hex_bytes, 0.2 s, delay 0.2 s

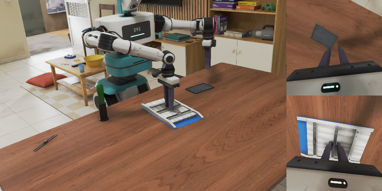R 86 684 1471, 0 100 -1, -51 0 86, 24. L 349 593 1807, 0 100 0, 34 0 94, 30. Base. Camera 722, -3 39 92, 100 7 0

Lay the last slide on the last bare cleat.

87B8046BB7FE7E6856CAB800800800800800800C41800800800
